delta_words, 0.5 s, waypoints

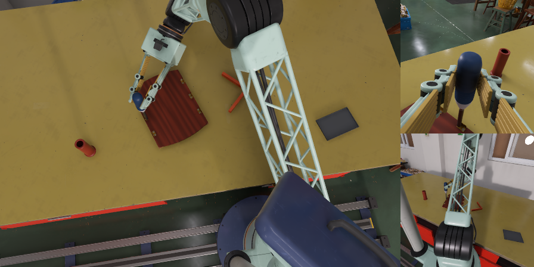R -221 1034 449, -46 47 -75, -86 0 52, 35. Base. Camera 1235, -1 95 30, 100 1 0

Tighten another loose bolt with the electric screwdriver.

R right 1 up 1 near 1 tipaway 0 close 9 B500500500
